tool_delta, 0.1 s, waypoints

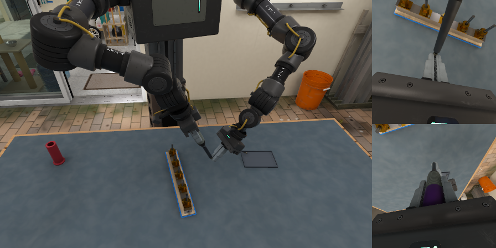R 43 530 581, 40 90 17, -26 -6 96, 31. L 123 679 613, -58 78 -23, -37 -1 93, 3. Camera 777, 1 64 77, 100 -1 0

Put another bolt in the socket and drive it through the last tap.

R500500504500500500469 L500500500500500500498
